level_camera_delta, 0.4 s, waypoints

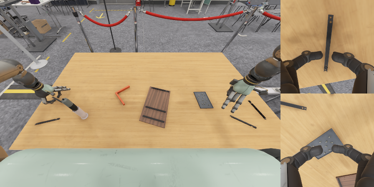R 549 501 320, 0 100 0, -50 0 -86, 16, tips 0 -18 129, 23 103 129, 0 16 131, -23 101 131. L -625 606 371, 3 100 4, -43 5 -90, 16, tips 0 18 129, 23 -103 129, 0 -16 130, -23 -103 129. Base. Head 0 55. Camera 632, 0 82 57, 100 0 0

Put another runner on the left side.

R500500500500500500499t500500501i500500500m500500500r500503497 L496529502501500501501t500500500i500500500m500500500r500500500
